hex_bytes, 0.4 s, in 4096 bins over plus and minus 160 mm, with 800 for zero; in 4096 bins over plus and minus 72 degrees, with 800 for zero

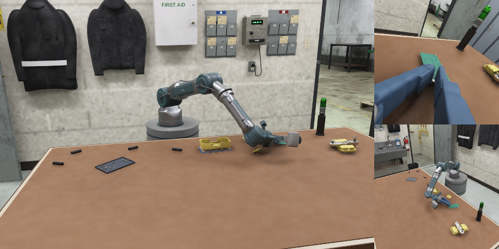R 449 519 1470, 62 31 72, 77 -13 -62, 6. Base. Camera 550, -1 28 96, 100 2 0

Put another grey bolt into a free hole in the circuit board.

7E480680E800800800FF0800800800
